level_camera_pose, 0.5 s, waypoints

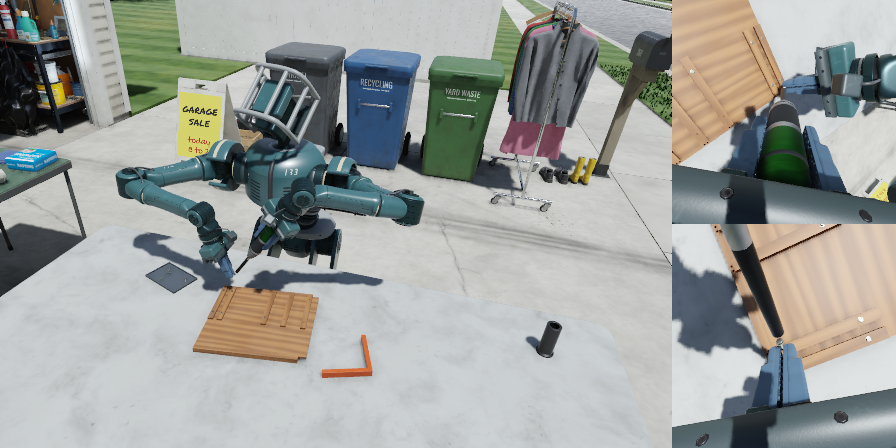R -291 838 1095, 34 94 -9, -27 0 -96, 2. L -177 687 1059, -55 82 16, -57 -50 65, 35. Base. Camera 930, 2 51 86, 100 -4 0
R427709524534594491473500404002 L456672515445582516443450565035 B500500500

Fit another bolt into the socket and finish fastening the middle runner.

R428707523534594491473500404000 L456671515445582516443449565000
